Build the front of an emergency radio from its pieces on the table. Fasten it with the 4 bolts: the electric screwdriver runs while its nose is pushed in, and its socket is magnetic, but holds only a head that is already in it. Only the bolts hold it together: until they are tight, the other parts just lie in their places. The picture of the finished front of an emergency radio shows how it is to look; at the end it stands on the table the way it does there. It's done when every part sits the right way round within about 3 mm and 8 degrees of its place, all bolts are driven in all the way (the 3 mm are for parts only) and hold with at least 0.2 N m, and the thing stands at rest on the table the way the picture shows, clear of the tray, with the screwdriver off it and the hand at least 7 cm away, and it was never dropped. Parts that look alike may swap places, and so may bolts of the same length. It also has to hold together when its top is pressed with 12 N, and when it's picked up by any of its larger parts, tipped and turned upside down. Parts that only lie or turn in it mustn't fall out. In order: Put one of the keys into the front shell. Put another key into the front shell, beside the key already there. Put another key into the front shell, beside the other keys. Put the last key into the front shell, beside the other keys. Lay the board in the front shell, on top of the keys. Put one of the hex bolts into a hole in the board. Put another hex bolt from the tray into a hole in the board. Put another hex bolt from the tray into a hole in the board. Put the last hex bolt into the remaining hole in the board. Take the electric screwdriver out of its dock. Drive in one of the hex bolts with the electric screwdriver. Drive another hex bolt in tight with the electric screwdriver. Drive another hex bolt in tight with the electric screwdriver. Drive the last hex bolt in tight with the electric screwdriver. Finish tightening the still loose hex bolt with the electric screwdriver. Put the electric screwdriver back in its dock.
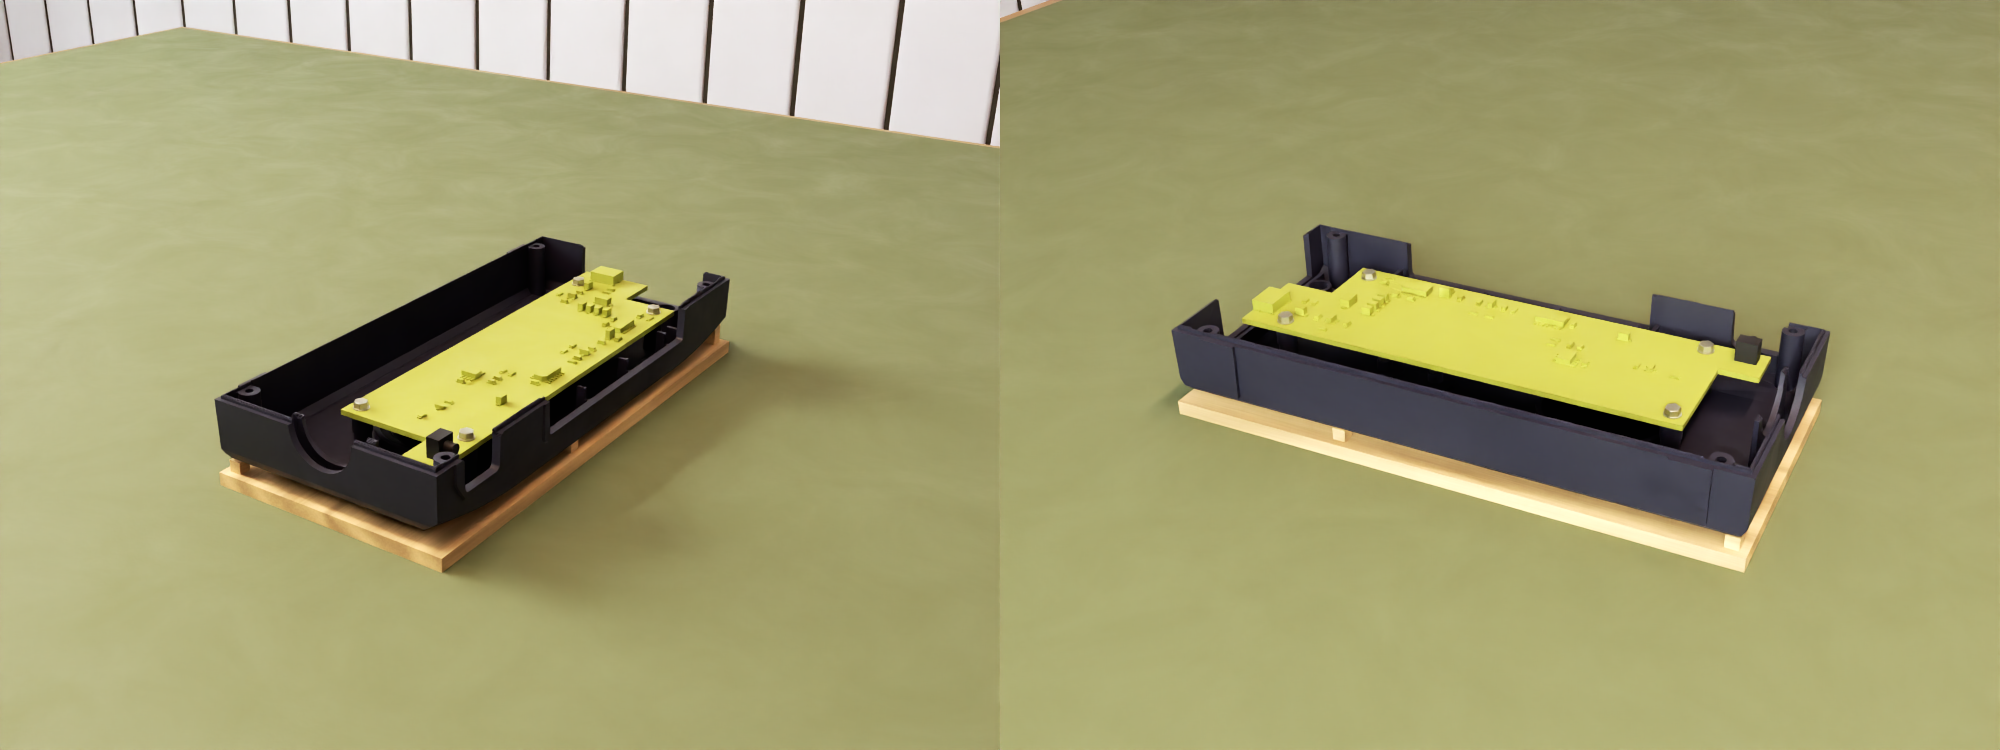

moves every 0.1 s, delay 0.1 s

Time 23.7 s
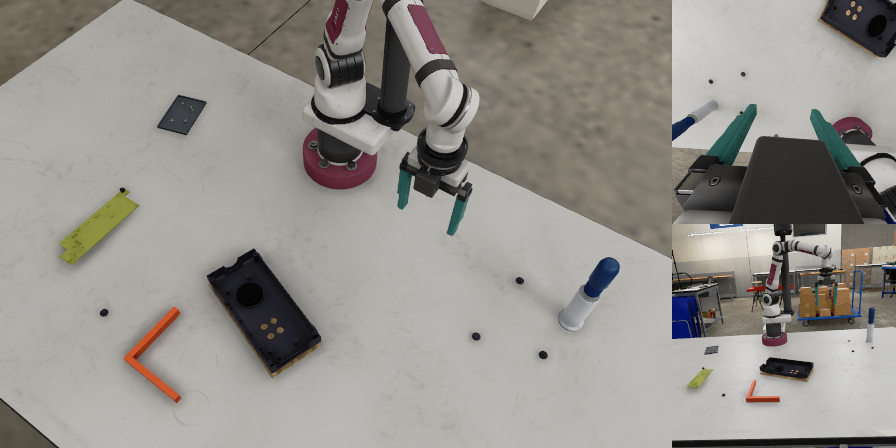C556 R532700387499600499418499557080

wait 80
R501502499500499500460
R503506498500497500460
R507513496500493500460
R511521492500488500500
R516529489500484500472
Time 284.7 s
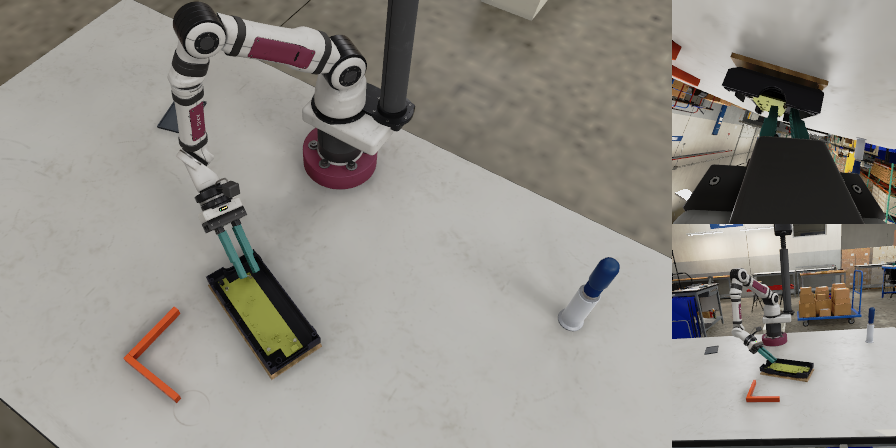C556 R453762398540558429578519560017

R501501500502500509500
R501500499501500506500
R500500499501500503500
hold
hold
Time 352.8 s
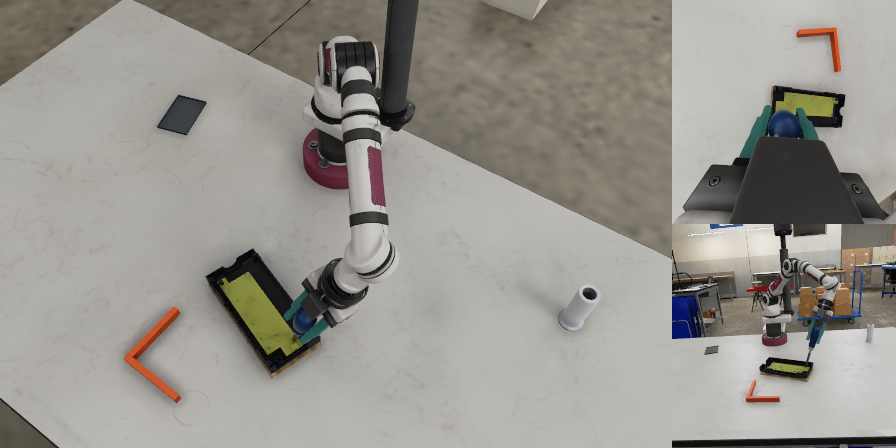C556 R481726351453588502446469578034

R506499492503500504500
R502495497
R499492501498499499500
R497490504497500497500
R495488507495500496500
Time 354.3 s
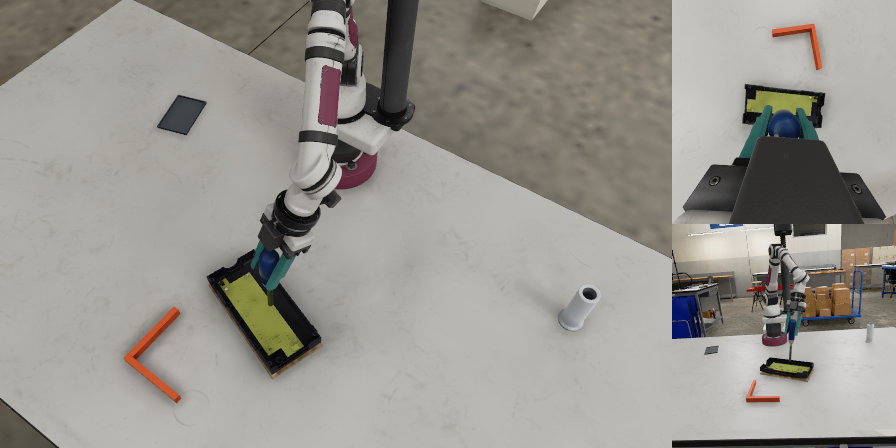C556 R464719374462591485443489581034

R475498536496500496500
R480498528497500497500
R486498519498501498500
R492502510
R497506504500500500500
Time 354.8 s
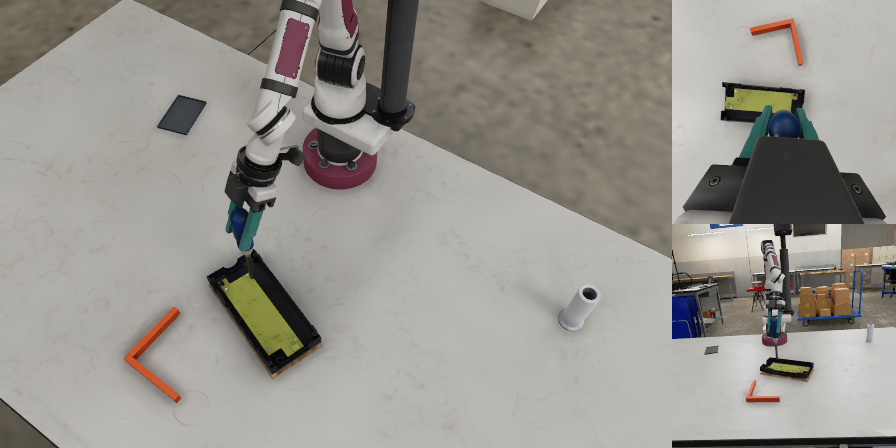C556 R452718391469592477443501582034

hold
R500501501
hold
R500499500
hold
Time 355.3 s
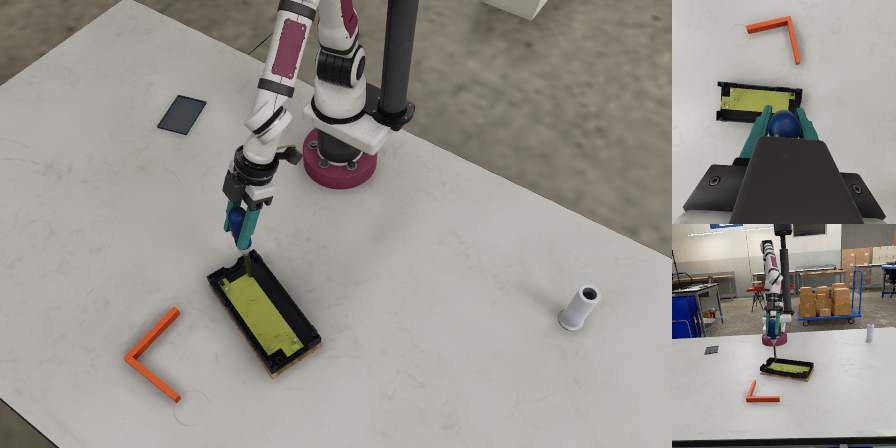C556 R451720392469592477443501582034

hold
hold
hold
hold
hold
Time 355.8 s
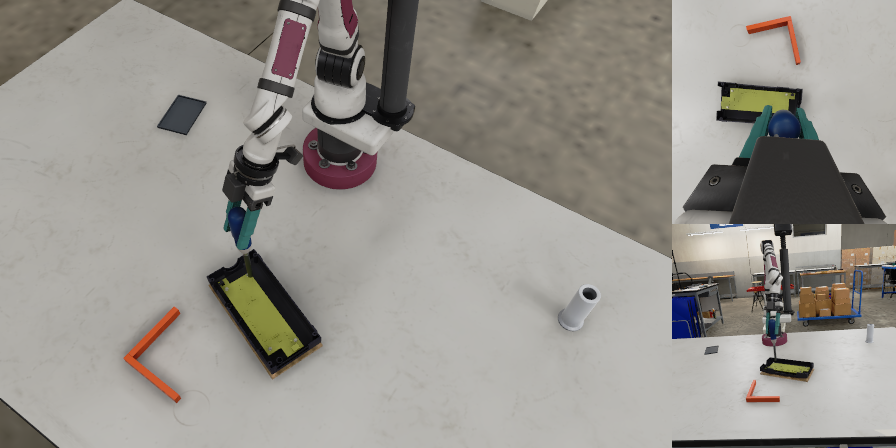C556 R451720392469592477443501582034

hold
hold
hold
hold
hold
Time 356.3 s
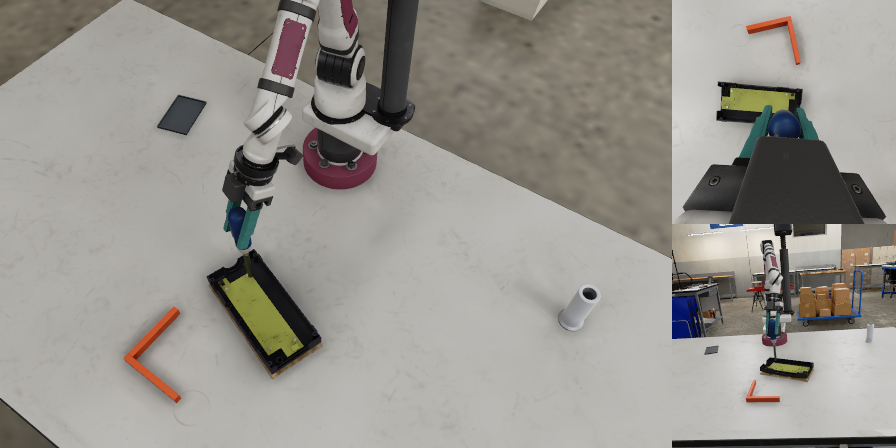C556 R451720392469592477443501582034

hold
hold
hold
hold
hold
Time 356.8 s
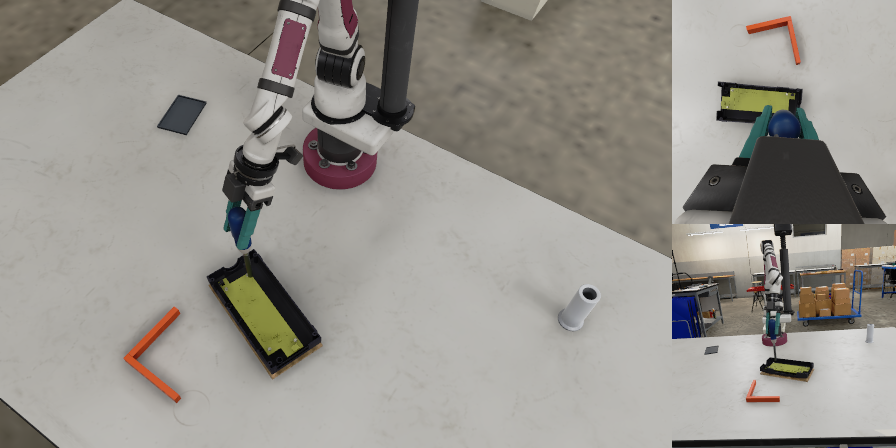C556 R451720392469592477443501582034

hold
hold
hold
hold
hold
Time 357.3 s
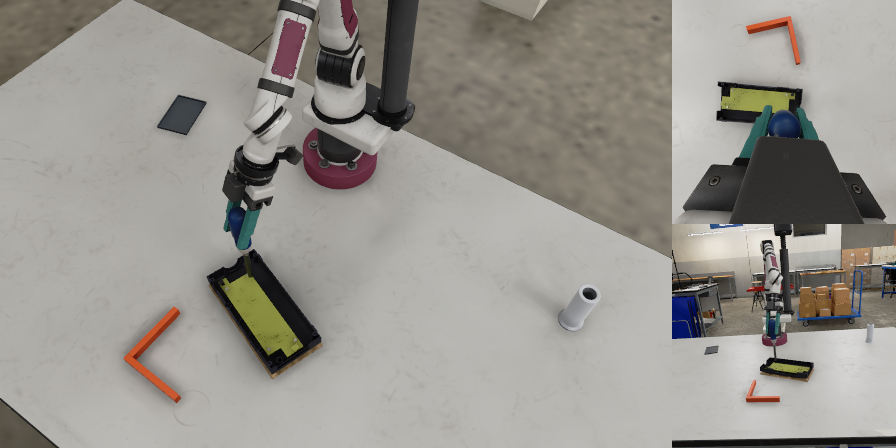C556 R451720392469592477443501582034

hold
hold
hold
hold
hold
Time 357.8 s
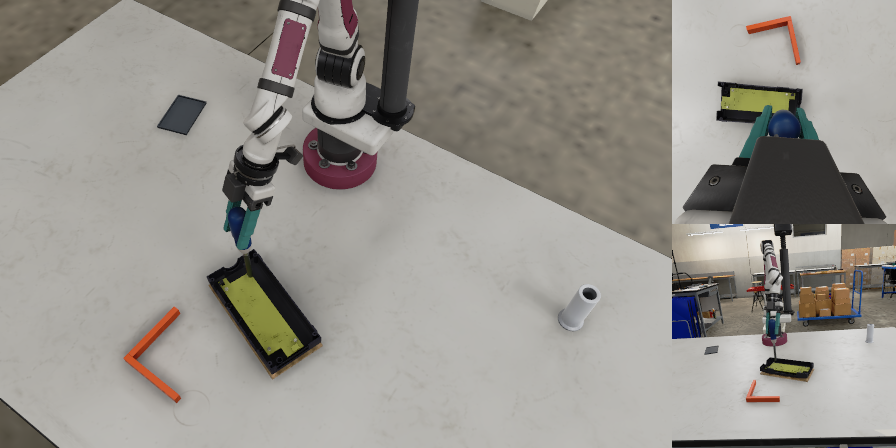C556 R451720392469592477443501582034

hold
R500500501
R497502504499500498500
R493504509497499495500
R489505513496499495500
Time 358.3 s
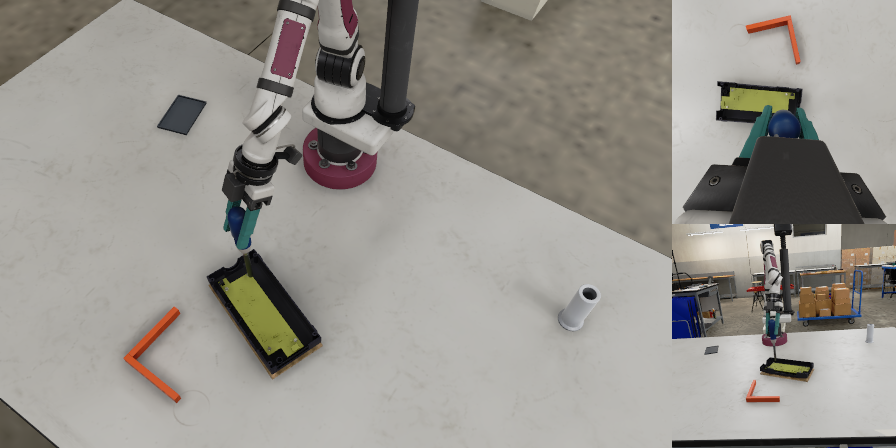C556 R451721393470592477443502582034

R488503511496500496500
R493501506
hold
R500499501
hold
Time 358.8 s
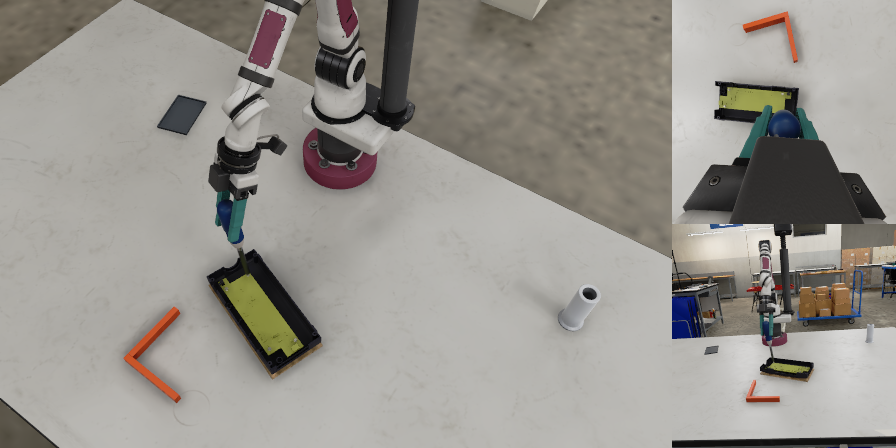C556 R447722397476593472443510581034

hold
hold
hold
R500500500
R500502500
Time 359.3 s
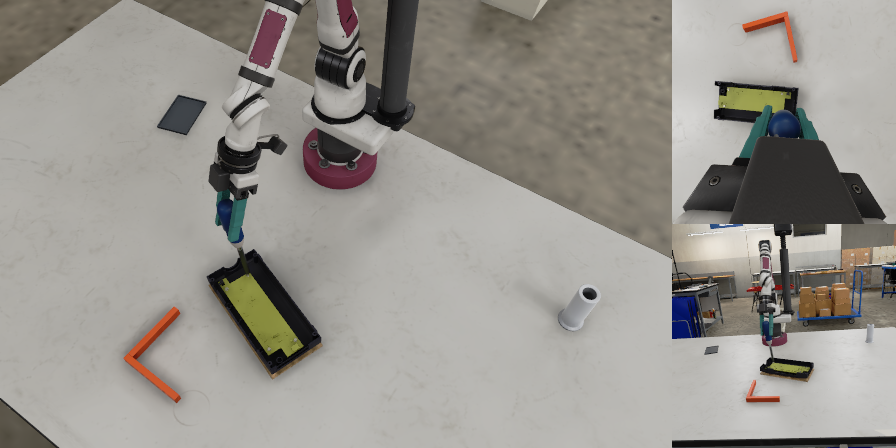C556 R447722397476593472443509581034

R501504500
R501503500500500501500
R501503500
R500504500
R500504500
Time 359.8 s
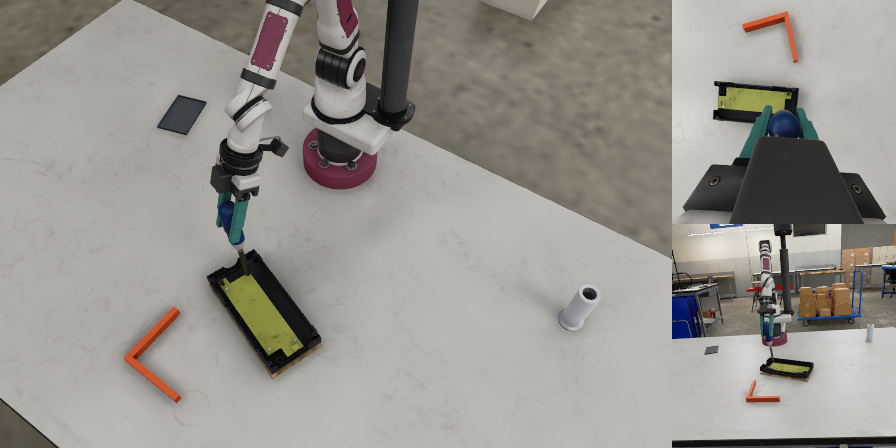C556 R447723397475592472443509581034

R500504500
hold
hold
R500503500
R502503498502500501500
